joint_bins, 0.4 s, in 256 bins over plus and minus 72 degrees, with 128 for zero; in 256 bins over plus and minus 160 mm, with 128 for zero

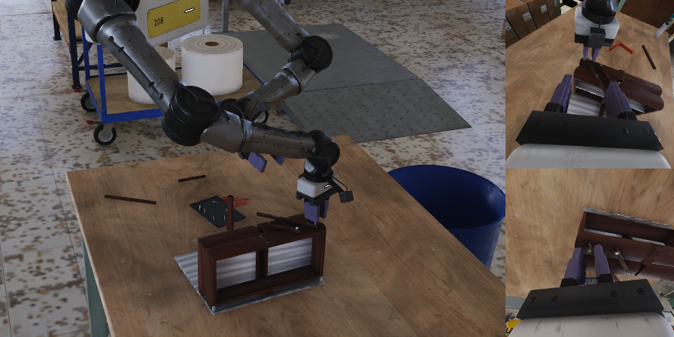R joints 59 13 -90 64 65 -71 -116, 553 -51 198, 0 1 -100, -15 -99 -1, 18. L joints 46 23 -109 113 -32 -83 -81, 392 -4 274, 90 -25 -36, -27 -96 0, 54. Torso joints 583. Base. Camera 1321 -1507 1174, -49 74 -46, 83 56 2

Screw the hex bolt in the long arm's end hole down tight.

132 127 119 126 135 133 65 44 128 128 128 128 128 128 128 147 128 128 128 128
